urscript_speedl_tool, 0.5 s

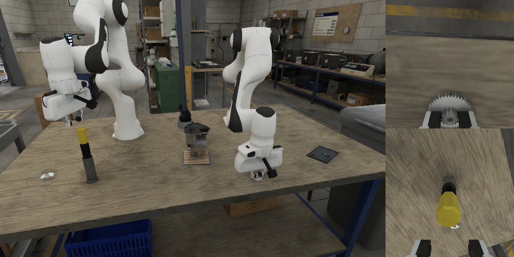R -446 296 758, 3 100 -1, -21 0 -98, 41. L 266 545 762, 0 100 0, -96 0 -26, 20. Camera 1325, 0 40 92, 100 1 0

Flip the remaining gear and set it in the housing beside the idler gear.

speedl(in_tool([-0.179, 0.023, 0.040, -0.02, 0.22, 0.01]), a=5) # right
rq_move(162) # right
speedl(in_tool([0.001, -0.001, 0.001, 0.00, 0.00, 0.00]), a=5) # left
rq_move(211) # left
